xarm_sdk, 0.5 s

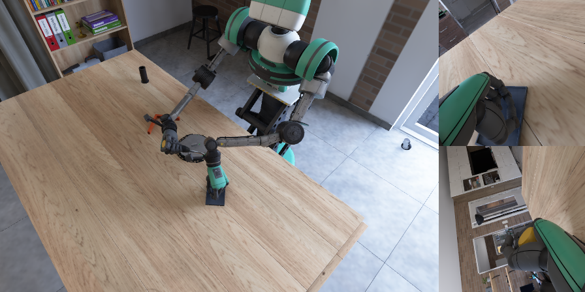R 666 25 985, 3 77 64, 76 40 -51, 0, tips 35 64 103, 20 38 68, 6 36 67, -10 33 63, -22 32 60. L 626 184 765, 20 -5 -98, -26 -97 0, 0, tips 18 -41 105, 20 -54 107, 7 -45 63, -10 -43 56, -22 -42 51. Base. Camera 1036 639 1774, -46 -47 -75, -72 69 1
right.set_servo_cartesian([666.1, 25.0, 985.1, -38.7, -35.0, -37.8])
right.set_gripper_position(0)
right.move_thumb(35.1, 63.7, 102.8)
right.move_index(20.0, 37.6, 67.5)
right.move_middle(5.7, 36.4, 67.2)
right.move_ring(-9.6, 32.6, 62.7)
right.move_little(-22.2, 31.6, 59.6)
left.set_servo_cartesian([626.2, 183.7, 764.6, -179.7, -11.9, -14.9])
left.set_gripper_position(0)
left.move_thumb(17.9, -40.7, 105.2)
left.move_index(19.5, -53.5, 107.0)
left.move_middle(6.7, -45.3, 62.6)
left.move_ring(-9.8, -43.2, 56.1)
left.move_little(-22.0, -41.6, 50.7)
base.move(0.0, 0.0, 0.0)

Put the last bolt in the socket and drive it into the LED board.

right.set_servo_cartesian([665.6, 25.3, 986.1, -38.9, -35.0, -37.6])
right.move_thumb(34.4, 65.1, 102.0)
right.move_index(20.8, 43.7, 56.7)
right.move_middle(5.1, 44.5, 60.4)
right.move_ring(-11.1, 43.9, 53.2)
right.move_little(-21.1, 41.6, 49.4)
left.set_servo_cartesian([622.8, 182.4, 772.1, -179.8, -12.0, -29.3])
left.move_thumb(18.1, -46.0, 102.3)
left.move_index(19.4, -48.5, 103.8)
left.move_middle(6.7, -45.3, 62.5)
left.move_ring(-10.7, -43.0, 56.4)
left.move_little(-21.6, -41.7, 51.4)
